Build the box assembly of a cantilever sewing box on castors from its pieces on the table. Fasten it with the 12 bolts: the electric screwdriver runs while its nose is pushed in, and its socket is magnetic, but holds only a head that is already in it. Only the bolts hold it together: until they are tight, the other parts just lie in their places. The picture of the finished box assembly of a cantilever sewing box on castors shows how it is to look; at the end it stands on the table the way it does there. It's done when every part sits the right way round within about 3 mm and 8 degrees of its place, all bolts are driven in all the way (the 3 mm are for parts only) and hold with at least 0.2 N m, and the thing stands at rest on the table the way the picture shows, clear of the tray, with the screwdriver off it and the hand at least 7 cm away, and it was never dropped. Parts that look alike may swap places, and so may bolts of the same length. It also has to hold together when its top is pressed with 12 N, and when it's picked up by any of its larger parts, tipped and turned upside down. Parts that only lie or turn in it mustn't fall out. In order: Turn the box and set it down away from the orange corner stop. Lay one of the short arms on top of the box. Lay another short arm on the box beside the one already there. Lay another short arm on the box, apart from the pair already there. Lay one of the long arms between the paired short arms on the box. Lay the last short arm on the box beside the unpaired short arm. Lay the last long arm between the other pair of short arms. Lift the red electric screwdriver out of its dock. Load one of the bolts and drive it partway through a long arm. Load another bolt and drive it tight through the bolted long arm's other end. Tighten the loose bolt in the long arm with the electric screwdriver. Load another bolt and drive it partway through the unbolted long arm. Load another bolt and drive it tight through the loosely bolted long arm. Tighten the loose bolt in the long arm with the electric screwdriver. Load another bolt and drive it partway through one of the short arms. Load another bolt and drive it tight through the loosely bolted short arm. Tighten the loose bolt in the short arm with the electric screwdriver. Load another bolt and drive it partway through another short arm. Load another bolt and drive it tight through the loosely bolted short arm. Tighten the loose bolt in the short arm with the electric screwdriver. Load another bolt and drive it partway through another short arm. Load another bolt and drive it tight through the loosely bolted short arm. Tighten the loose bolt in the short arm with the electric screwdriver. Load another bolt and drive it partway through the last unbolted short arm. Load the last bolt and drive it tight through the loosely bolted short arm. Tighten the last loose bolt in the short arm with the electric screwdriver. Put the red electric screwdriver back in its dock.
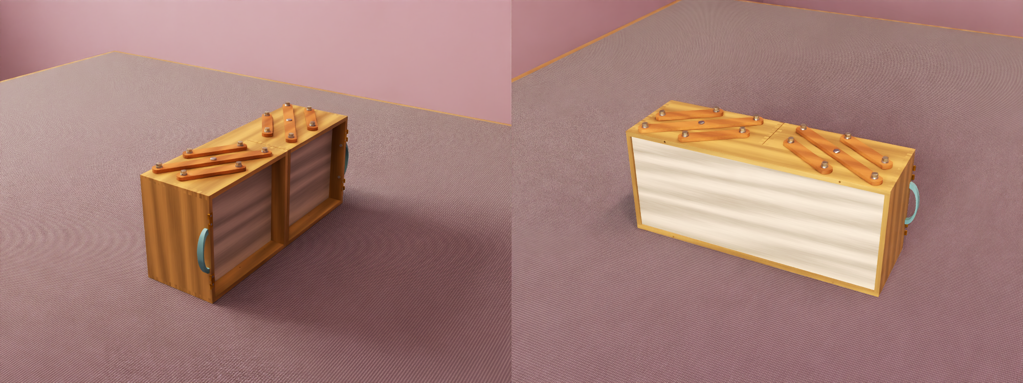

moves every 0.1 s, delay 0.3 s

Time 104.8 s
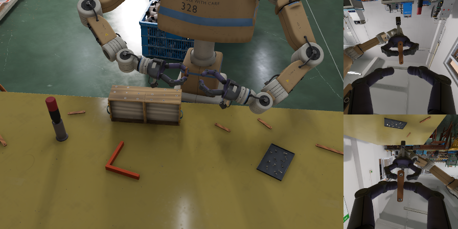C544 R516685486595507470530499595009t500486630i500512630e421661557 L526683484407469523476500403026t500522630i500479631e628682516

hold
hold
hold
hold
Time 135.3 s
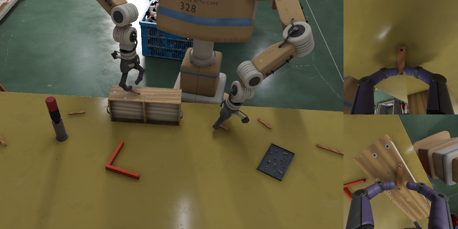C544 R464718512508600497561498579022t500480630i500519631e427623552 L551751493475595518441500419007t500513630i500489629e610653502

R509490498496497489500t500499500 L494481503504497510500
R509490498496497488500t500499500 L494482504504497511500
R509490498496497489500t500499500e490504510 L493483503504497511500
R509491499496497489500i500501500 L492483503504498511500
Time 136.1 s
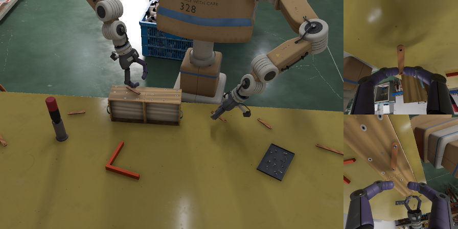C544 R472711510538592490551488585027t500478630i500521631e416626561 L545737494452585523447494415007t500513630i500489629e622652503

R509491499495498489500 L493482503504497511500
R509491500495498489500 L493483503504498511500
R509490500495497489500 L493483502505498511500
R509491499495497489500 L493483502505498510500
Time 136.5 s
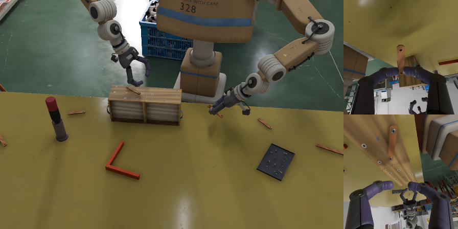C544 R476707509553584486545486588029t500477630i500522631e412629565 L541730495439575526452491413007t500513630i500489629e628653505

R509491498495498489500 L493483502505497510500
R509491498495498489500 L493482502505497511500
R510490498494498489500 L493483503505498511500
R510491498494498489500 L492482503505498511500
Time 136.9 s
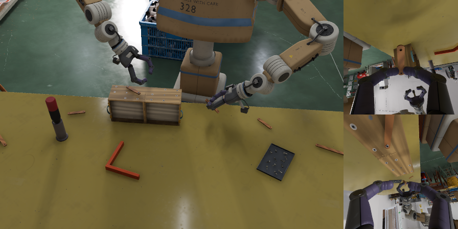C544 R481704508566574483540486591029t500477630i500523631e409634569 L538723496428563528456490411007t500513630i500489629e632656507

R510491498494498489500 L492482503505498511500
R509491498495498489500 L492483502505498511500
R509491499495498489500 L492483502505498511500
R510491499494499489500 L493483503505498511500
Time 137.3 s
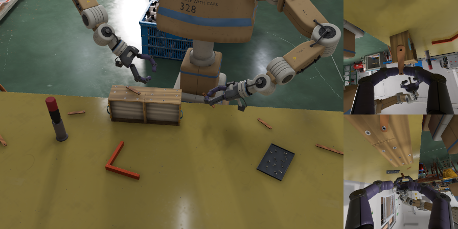C544 R485700507577561480535487593029t500477630i500523631e407638571 L534715496418549529461490408007t500513630i500489629e635659509

R510491499494499489500 L493483504505498510500
R510491499494499489500e501511498 L492483503505498510500
R510491498494499489500 L491483503505498511500
R510491498494499489500 L492483503505498511500
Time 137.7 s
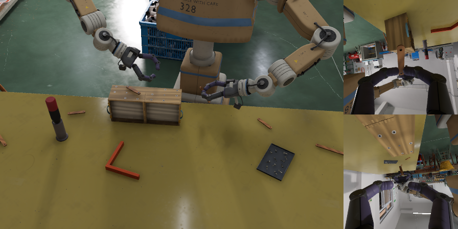C544 R489696506586547478530489595029t500477630i500523631e406644573 L531708497411534530465491407007t500513630i500489629e637663511

R510492498494499489500 L492482504505498511500
R511491498493499489500 L492482503505498511500e496510502
R511491499493499490500 L492482503505499511500
R510491499494500490500 L492483502505499511500
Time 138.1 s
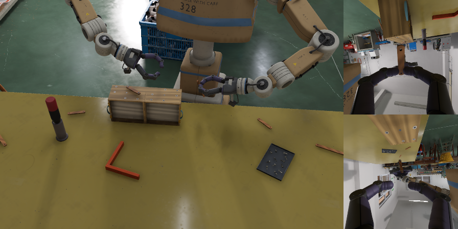C544 R493693505592531477527492596029t500477630i500523631e406648572 L527701497406519529469492405007t500513630i500489629e637668513

R510492499495500490500 L492483502505498511500
R510492499495500490500 L492482502505498511500
R512493498495500492500 L491482503505499510500
R515495498496500494500 L491483503505499510500
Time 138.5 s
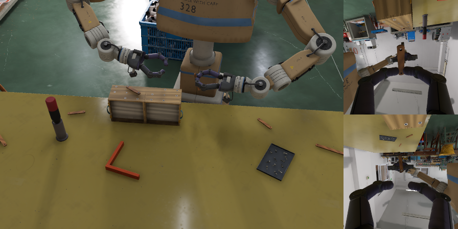C544 R497689504596515476525497597029t500477630i500523631e407654572 L523694498404502528472495404006t500513630i500489629e636672514

R518496497498500496500 L492483503505499511500
R520497496499500498500 L493484503505499511500
R519498496 L493486503504499509500
R516499496 L494488503503499507500
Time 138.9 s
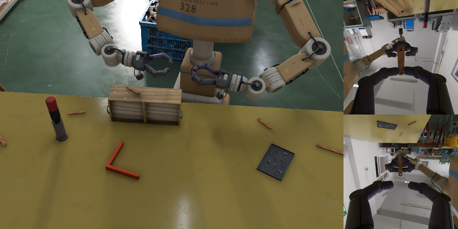C544 R502686503597502476524500597029t500477630i500523631e410660570 L519687498404486526474497403006t500513630i500489629e633678516

R511499498 L496491503502499505500
R508499500 L498496502502500503500
hold
hold
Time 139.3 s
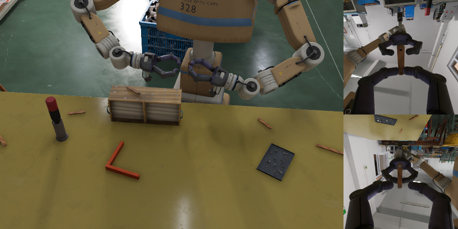C544 R510686501597500476524500597029t500477630i500523631e413662565 L516681499407472524476499403006t500513630i500489629e629683517

hold
hold
hold
hold
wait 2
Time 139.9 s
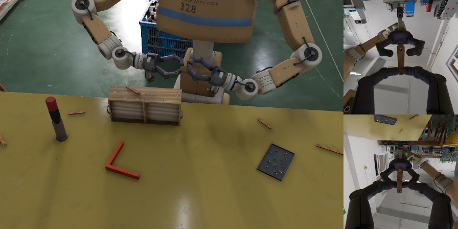C544 R512686500597500476524500597029t500477630i500523631e414663564 L515680499408469523476500403006t500513630i500489629e628684518

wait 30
R501499500500501500500
R502499500500502501500
R504499500499503502500t500501500i500499500
R505499500499504503500
R508498499500503503500t500502500i500497499
R510498498500502502500t500503499i500495498
R511498497t500503499
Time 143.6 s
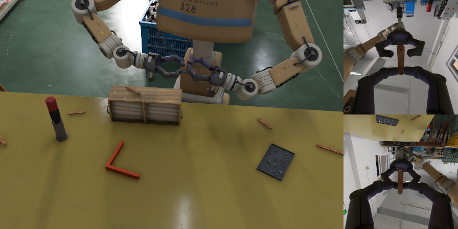C544 R513686500596502473527501596029t500477630i500522631e414663565 L515680499408469523476500403006t500513630i500489629e628684518

R511499498t500503499i500496498
R509499498
R505499499t500502500i500497500
R502499501t500502500i500498500
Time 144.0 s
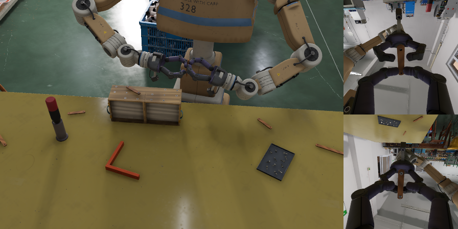C544 R517686498596504471529502596021t500480629i500518629e415662563 L515680499408469523476500403006t500513630i500489629e628684518

Ri500498500
Rt500499501i500503502
Rt500499501i500502502
R501498501t500501500i500498500
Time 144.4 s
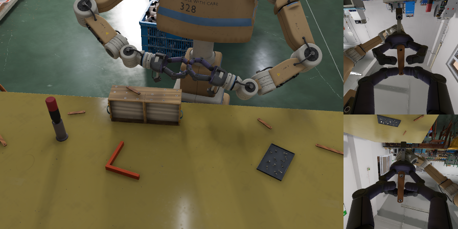C544 R519686498595504471529502596016t500483629i500515629e417663562 L515680499408469523476500403006t500513630i500489629e628684518

Rt500500501i500500501
Rt500502499i500497499
R500499501t500504499i500496499
Ri500496498
Ri500496498
Rt500502500i500497499
hold
Ri500497499
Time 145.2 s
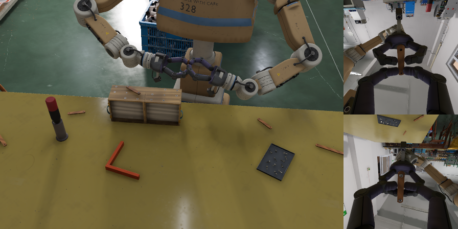C544 R519686498595504471529502596011t500486629i500513629e417663562 L515680499408469523476500403006t500513630i500489629e628684518

Rt500502499i500496499
hold
Rt500503499
hold
hold
Ri500496498
hold
hold
hold
Lt500494497
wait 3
L500498502
hold
hold
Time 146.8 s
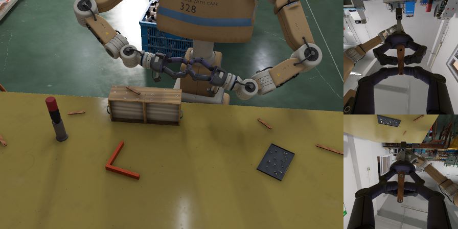C544 R519686498595504471529502596009t500487629i500513630e417663562 L516680499408469523476500403006t500512630i500489630e628684518

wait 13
Li500506497
Lt500497498i500503498
Lt500501500i500499500
Lt500502500i500498500
hold
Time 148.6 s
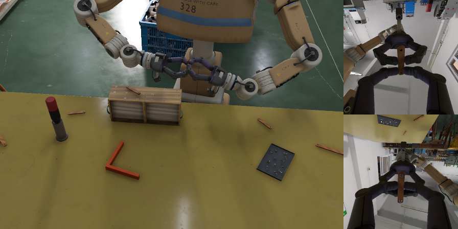C544 R519686498595504470529502596009t500487629i500513630e417663562 L515680499408469523476500403006t500512630i500489630e628684518

hold
Lt500501500i500499500
Lt500505500i500495501
Li500494501
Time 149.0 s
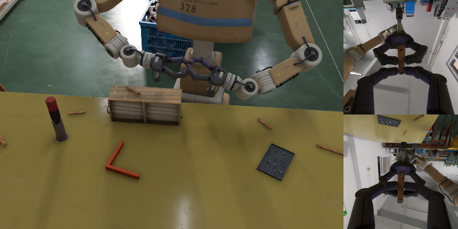C544 R519686498595504470529502596009t500487629i500513630e417663562 L515680499408469523476500403009t500514630i500488630e628684518

hold
hold
hold
hold
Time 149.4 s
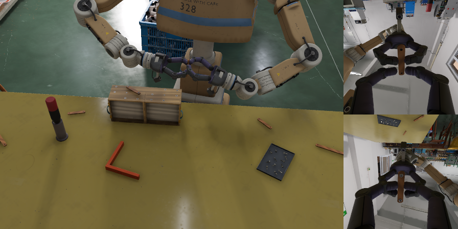C544 R519686498595504471529502596009t500487629i500513630e417663562 L515680499408469523476500403017t500518630i500484630e628684518

L502499501t500502500i500498500
L505500500t500501500i500499500
R500499501500500501500 L510502499t500502500i500498500
R498499502501500502500 L515504497
R495501502502500503500 L521507495499500499500
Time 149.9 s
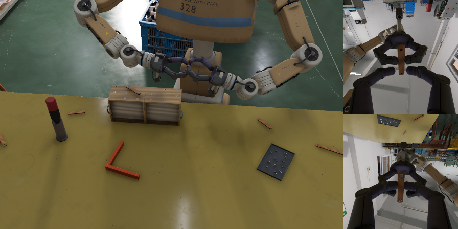C544 R519686498595504471529502596009t500487629i500513630e417663562 L516680499408469523476500403022t500520630i500481631e629684518

R491503503503500505500 L525509495498500498500
R488503503504500507500 L529512496496500495500i500499500
R485503503505501509500e493481503 L531515498494501492500
R483505503506501509500 L532518500492503487500t500501500i500499500
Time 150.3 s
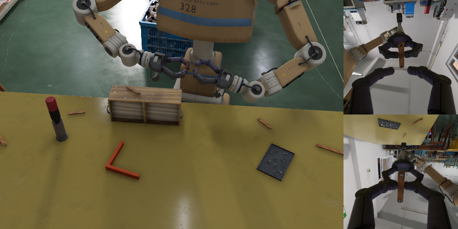C544 R517687498595508471529501596009t500487629i500513630e416662562 L523683498407470523476500403025t500521630i500479631e632683519

R482505504506500510500 L532522501489504483500
R483505504506500510500 L533524502487504481500t500501500i500499500
R483505504506501510500 L533525501487504481500
R483505504507501510500 L533526502487505480500t500501500i500499500
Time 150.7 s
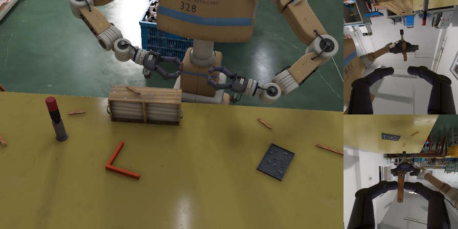C544 R510690499593522471531497595009t500487629i500513630e413655564 L536690497405487527473495404026t500522630i500479631e642676520

R483505503506500510500 L534526503487506479500
R482506503506501510500 L534526503487507479500
R483507503506501510500 L534526502487507479500
R484506503506501510500 L533526502487507480500
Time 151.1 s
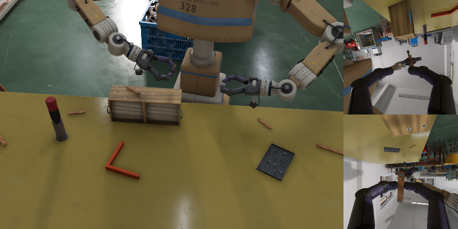C544 R503693500589537472532494594009t500487629i500513630e410649566 L550702498407518532465486407028t500523630i500478631e649663519

R484505503506501511500 L532526503487508480500
R483505504506501511500 L532526503488509479500
R483505504506501510500 L532527502488509478500
R483505503506502510500 L531527502488509479500
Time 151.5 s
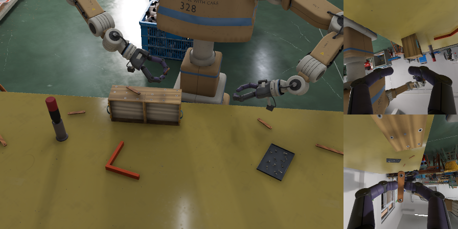C544 R496696501582551475535491593009t500487629i500513630e410643566 L564715498419549534453482414029t500523630i500477631e652653518

R483505503505502511500e505484495 L530527503489509479500
R483505503505502511500 L531528503489509479500
R484504503505502510500 L530527503489510479500
R484506504506502510500 L528528504490510480500
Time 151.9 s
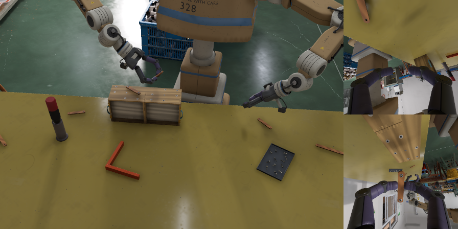C544 R488699502573565477539488592009t500487629i500513630e410638566 L578727499442574532438485423029t500523630i500477631e651647517

R484505503505502510500 L523526503492508483500
R483506503505502511500 L517524503494506487500
R482506503505502511500 L511522503496504491500
R483506503505502511500 L506517503
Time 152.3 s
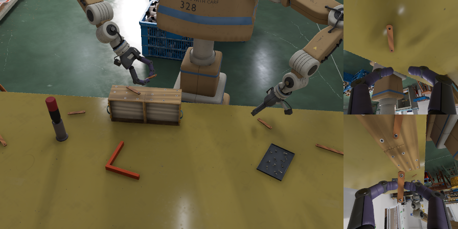C544 R481702503562576481543488589009t500487629i500513630e411632565 L592739500469591527425495434029t500523630i500477631e647644514

R484506503505502511500 L502511502499501498500
R484506503505502510500 L500504501
R484506503505503510500
R484506504505503511500e513490491
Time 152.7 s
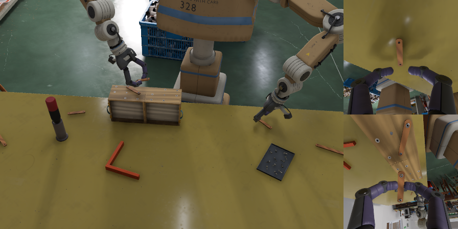C544 R473706503549586485547489587009t500487629i500513630e414628563 L596748501480595525422500437029t500523630i500477631e643647511

R484506504504503511500 Le498498498
R484505503504502511500
R484504502504502511500
R483506504505503511500
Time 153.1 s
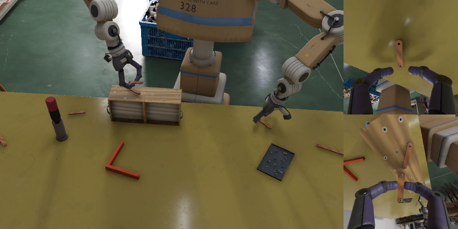C544 R466709504535593489552490585009t500487629i500513630e417625560 L596750501481595524422500438029t500523630i500477631e643648511

R483506504504503511500
R483507503504503511500 L500499501
R483507503504503511500
R485507503504502510500i500496499
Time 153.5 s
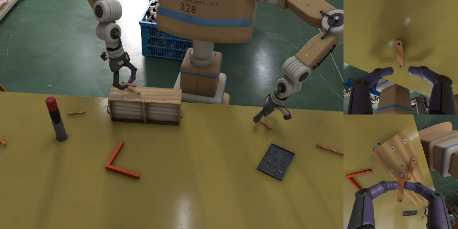C544 R459712505520598494557493582009t500487629i500513630e422622557 L596749501481595524422500438029t500523630i500477631e643647511

R486508503503502509500
R489508502502502507500
R493508502501501505500t500503499i500495498e504510493
R496506502
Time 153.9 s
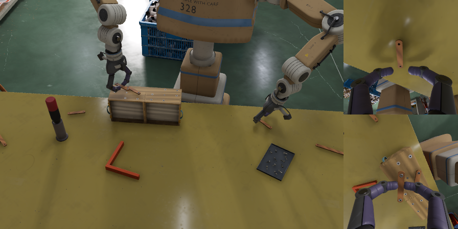C544 R452715506506600499560498580009t500487629i500513630e427621553 L596749501481595524422500438029t500523630i500477631e643647511

R498505502
R500503502t500503498
hold
hold
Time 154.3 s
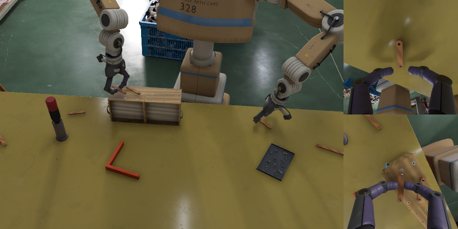C544 R449719506500600500561500579009t500487630i500512630e428624551 L596749501481595524422500438029t500523630i500477631e643647511

hold
hold
hold
hold
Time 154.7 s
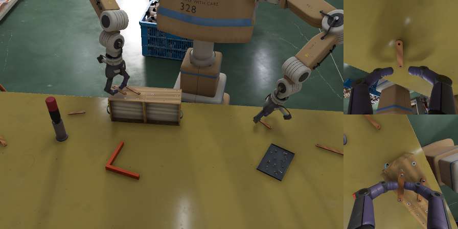C544 R449720506500600500561500579009t500488629i500512630e428625551 L596749501481595524422500438029t500523630i500477631e643647511

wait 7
Rt500503499
hold
hold
hold
hold
hold
hold
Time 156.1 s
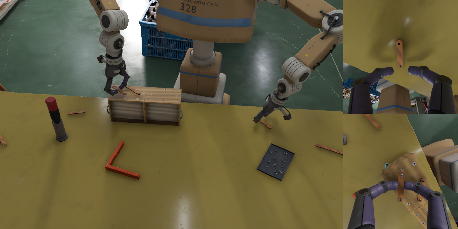C544 R449720506500600500561500579009t500487630i500512630e428625551 L596749501481595524422500438029t500523630i500477631e643647511

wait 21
R499501502500501500500
R499503502499501499500
R500504501
R500505501
R500505501
R500504501
R500502501499500499500
